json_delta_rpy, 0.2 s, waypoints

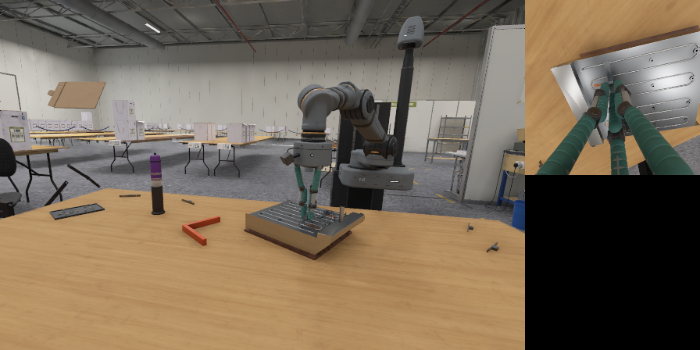R 619 -249 852, 0 0 -100, -1 -100 0, 10. Base. Camera 1293 -252 1086, -96 -19 -19, -19 98 2

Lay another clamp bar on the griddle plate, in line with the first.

{"arm": {"position": {"x": -0.8, "y": 0.7, "z": -2.7}, "grip": 0.00}}
